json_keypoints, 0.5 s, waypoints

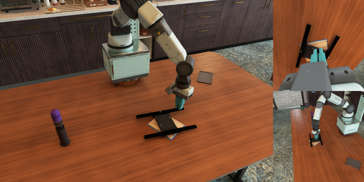R 485 118 871, 1 0 -100, 90 44 1, 7. Camera 1099 -329 1505, -76 28 -59, 35 94 -1
{"arm": {"points": [483.3, 118.0, 991.2, 472.3, 112.0, 871.1, 496.7, 124.1, 871.4]}}

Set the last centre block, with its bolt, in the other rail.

{"arm": {"points": [536.0, 59.7, 970.5, 527.6, 59.1, 850.4, 547.6, 59.7, 850.7]}}
